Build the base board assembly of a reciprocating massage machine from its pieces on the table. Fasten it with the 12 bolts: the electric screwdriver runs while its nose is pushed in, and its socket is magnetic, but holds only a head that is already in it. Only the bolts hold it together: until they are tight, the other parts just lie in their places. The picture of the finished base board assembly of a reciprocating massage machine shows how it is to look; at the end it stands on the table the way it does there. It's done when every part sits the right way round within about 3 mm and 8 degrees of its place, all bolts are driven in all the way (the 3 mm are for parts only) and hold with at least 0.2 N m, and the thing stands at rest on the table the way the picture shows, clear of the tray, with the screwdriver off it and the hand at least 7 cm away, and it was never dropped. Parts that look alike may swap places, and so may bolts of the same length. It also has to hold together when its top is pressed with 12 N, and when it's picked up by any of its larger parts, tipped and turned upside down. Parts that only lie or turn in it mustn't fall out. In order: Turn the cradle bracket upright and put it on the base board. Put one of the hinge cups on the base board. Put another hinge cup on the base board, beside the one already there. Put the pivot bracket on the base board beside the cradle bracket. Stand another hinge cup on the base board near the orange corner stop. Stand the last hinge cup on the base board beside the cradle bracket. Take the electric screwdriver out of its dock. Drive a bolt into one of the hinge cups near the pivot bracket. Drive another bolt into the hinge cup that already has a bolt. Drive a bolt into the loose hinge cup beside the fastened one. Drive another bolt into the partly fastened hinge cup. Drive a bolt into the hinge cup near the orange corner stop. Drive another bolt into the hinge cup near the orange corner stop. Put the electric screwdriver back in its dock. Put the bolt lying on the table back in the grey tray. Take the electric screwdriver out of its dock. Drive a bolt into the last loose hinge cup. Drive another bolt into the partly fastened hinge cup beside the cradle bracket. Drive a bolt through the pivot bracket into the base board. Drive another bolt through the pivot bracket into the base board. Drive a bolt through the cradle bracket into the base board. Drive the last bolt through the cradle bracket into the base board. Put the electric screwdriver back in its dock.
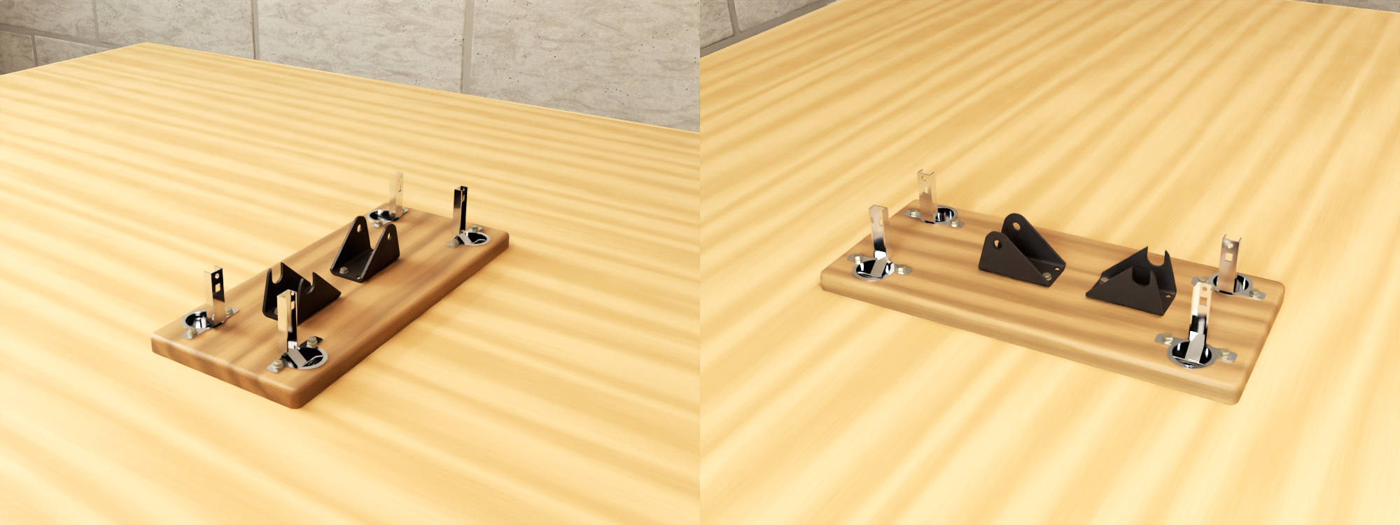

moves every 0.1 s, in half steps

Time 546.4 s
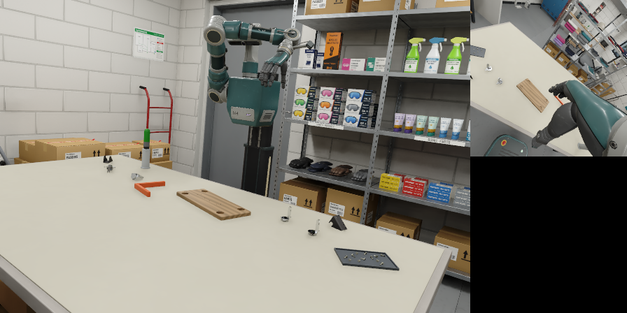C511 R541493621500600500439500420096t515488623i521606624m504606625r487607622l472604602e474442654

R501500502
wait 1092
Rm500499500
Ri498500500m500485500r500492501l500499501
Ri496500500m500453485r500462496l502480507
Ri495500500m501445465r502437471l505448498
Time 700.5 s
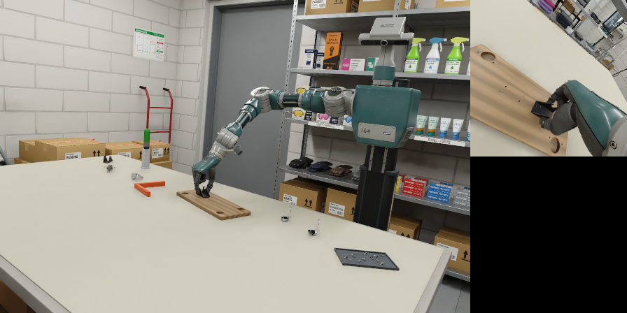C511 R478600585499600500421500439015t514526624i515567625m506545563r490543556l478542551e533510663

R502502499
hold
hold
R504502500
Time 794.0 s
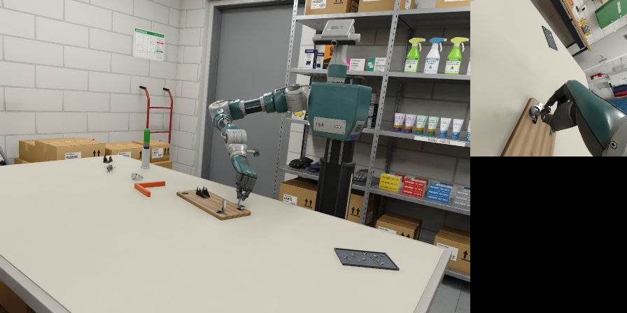C511 R515594556482596481559495420000t515535624i516558625m506544565r490542557l479541552e487529660

R505506502
hold
R504500500503500497500
R502500499506500493500
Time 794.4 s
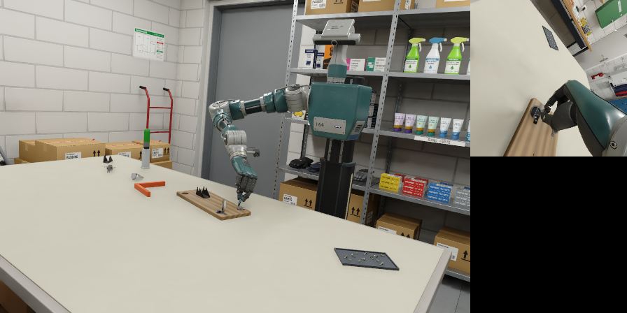C511 R515595556484597482559495419000t515535624i516558625m506544565r490542557l479541552e488529660

R497502497510500487500
R493504494514500481500
R491504493514500481500
R491506493513500484500
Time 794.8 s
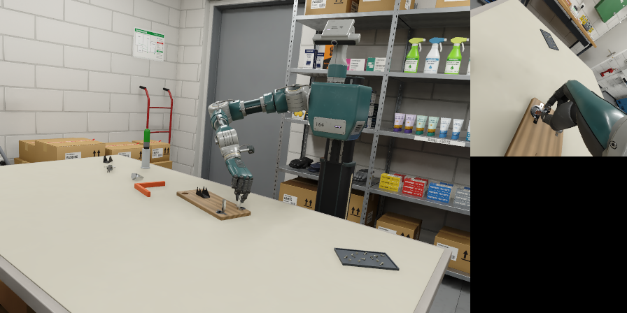C511 R514596555495599490558495419000t515536624i516558625m506544565r490542557l479541552e487529656

R495506493510500487500
R498506494507500491500
R499506498504500494500
hold
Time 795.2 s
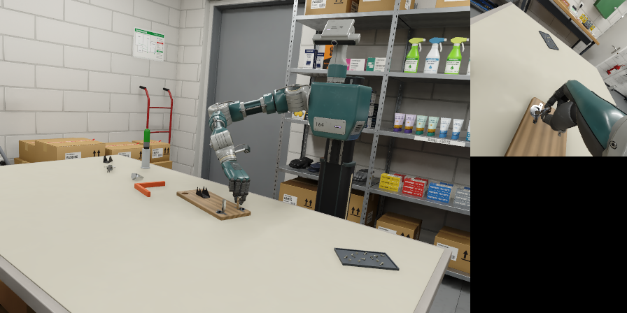C511 R512597554503600496558495419000t515536624i516558625m506544565r490542557l479541552e487531653

R503502501
hold
hold
hold
hold
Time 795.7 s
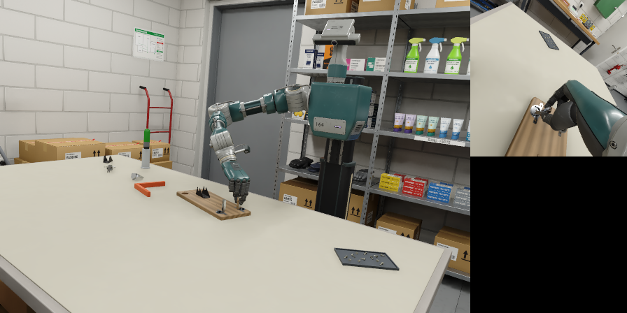C511 R512597554503600496558495419000t515537624i516558625m506544564r490542557l479541552e487531653

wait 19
Rt500505499
hold
Ri501493498
hold
hold
hold
hold
hold
hold
hold
R503500501t501506498
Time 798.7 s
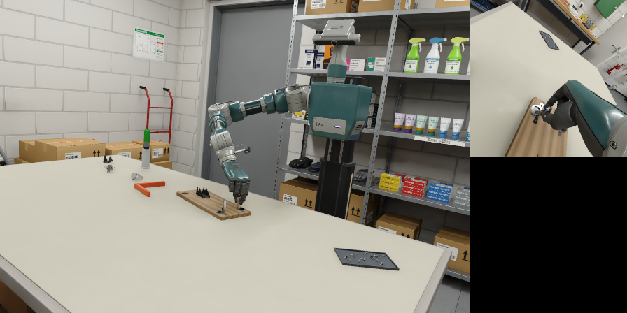C511 R513598554503600496558495419000t515538624i516556625m506544564r490542557l479541552e487531653

hold
hold
Rt501505499
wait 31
Rt501504499i501495499
Rt500501500i500498500
Rt500499500i500501500
Rt500499500
R502496499t500501500i500499500
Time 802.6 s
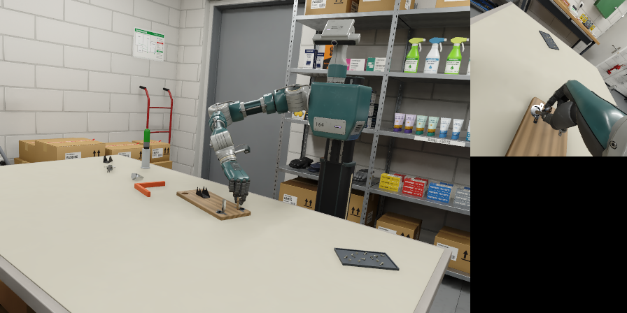C511 R513598555503600496558495419000t515537624i516558625m506544564r490542557l479541552e487531653

R502488499t500501500i500499500
R502478499t500498500i500502500
R503464501t500492500i499507500m500500503r500499503l500499502
R504454500t500491500i499508500m500500506r500499505l500499504
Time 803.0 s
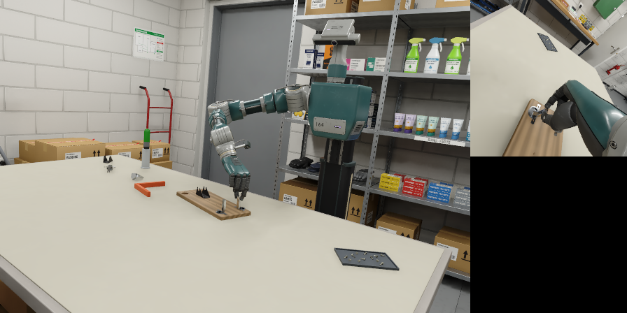C511 R512592555503600496558495419005t515533624i515562625m506544566r490541559l479540553e487529654

R504460500t500494500i499505500m500499507r500499506l500499505e494480502
R503474501t500498500i500501500m500500506r500499505l500499505
R503486501m500500504r500499504
hold
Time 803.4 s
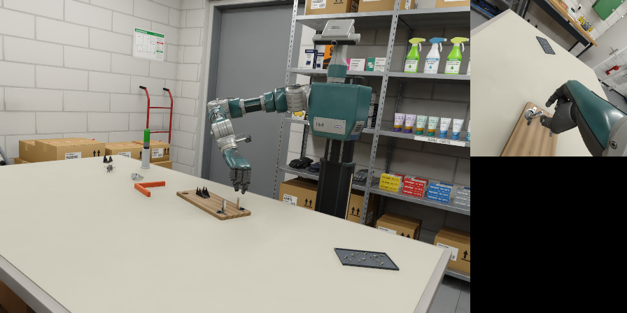C511 R513587555503600496558495419010t515529624i515564625m506543573r490540565l479539559e486526655

R502498499l500500501
Rm500500501
hold
hold
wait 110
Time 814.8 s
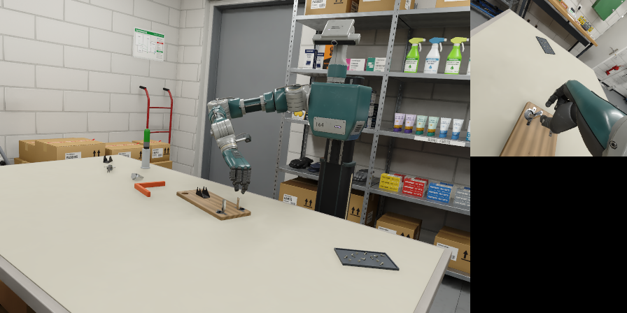C511 R512587555503600496558495419010t515529624i515564625m506543574r490540566l479539559e486526654

Re505516502
Re510536504
Re515546505
Re518548506
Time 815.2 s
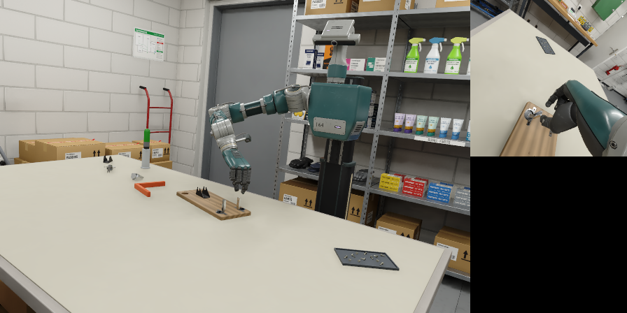C511 R512587555503600496558495419009t515529624i515564625m506543574r490540566l479539559e488532655

Re520548502
Re522550500
Re523552499
Re527554497
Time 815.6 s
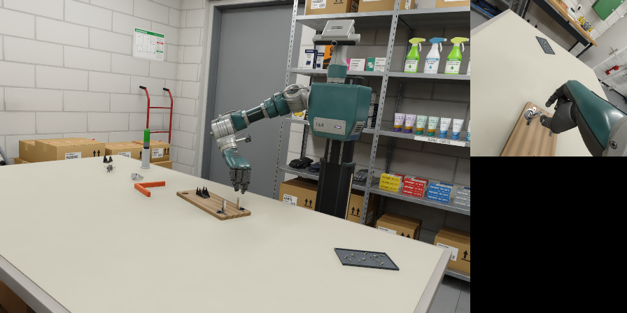C511 R512587555503600496558495419009t515529624i515564625m506543574r490540566l479539559e493543656

Re532554493
Re535554490
Re538556486
Re541556483
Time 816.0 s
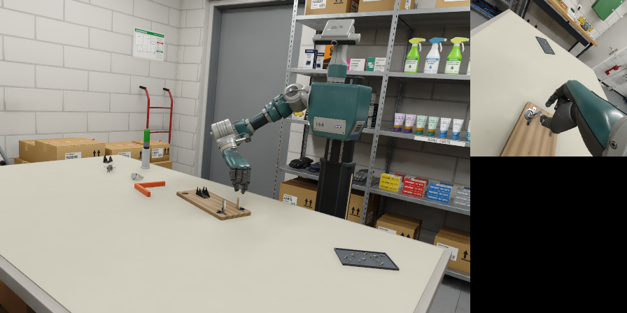C511 R512587555503600496558495419009t515529624i515564625m506543574r490540566l479539559e500555654

Re536548483
hold
hold
hold
hold
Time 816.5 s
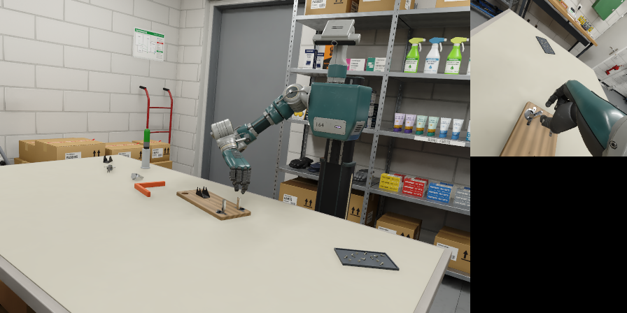C511 R512587555503600496558495419009t515529624i515564625m506543574r490540566l479539559e505562652

hold
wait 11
R500498504500502500500
R491494515500510500500
R479488528501520502500t500499500i500502500
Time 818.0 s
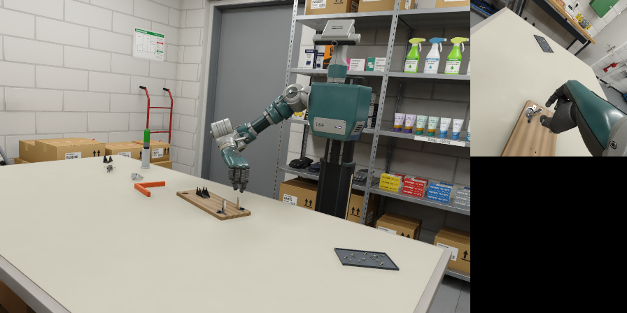C511 R511586557503600496553495416009t515529624i515564625m506543574r490540566l479539559e504561654

R465482545503532501500
R453476559502542499500t500498500i500502500e503482575
R449472565500548500500
R450472567500550500500t500498500i500502500
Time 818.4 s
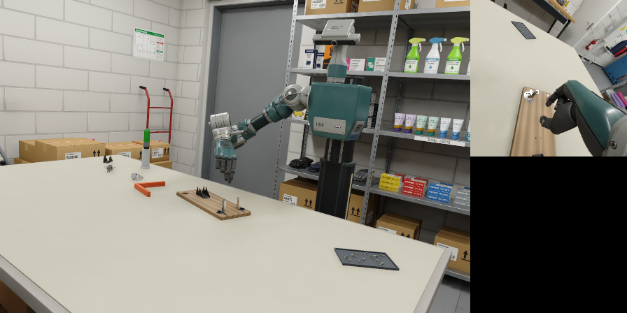C511 R500581570501600496524496403012t515527624i515566625m506544574r490540566l479539559e505557669

R448472568502550499500
R448472568502550499500t501498500i500502500
R448472566503550501500e515468565
R446472567503550501500t500497500i500502500
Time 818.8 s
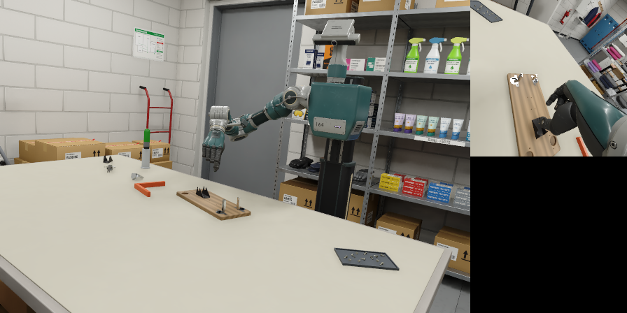C511 R488575584500600496486496401015t515525624i515568625m506544574r490540566l479539559e507549686

R446470567502548499500t500498500
R446470567502548499500t500498500i500502500
R446472567504550500500e527504528
R446474568504550500500t500498500i500502500
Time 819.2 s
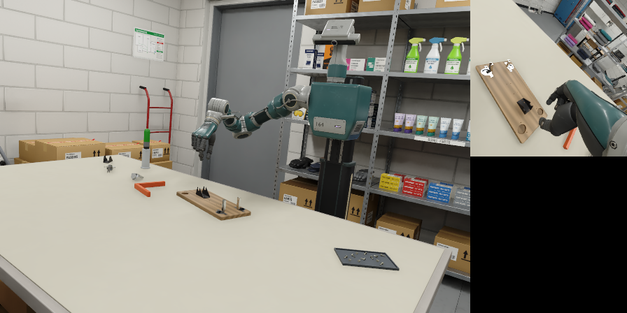C511 R475568599500600497450497413018t515523624i515570625m506544574r490540566l479539559e512547695

R448474568503550501500
R448474568503550501500t500497500i500502500
R446474568504550498500t500498500
R445472569504550498500t500498500i500502500
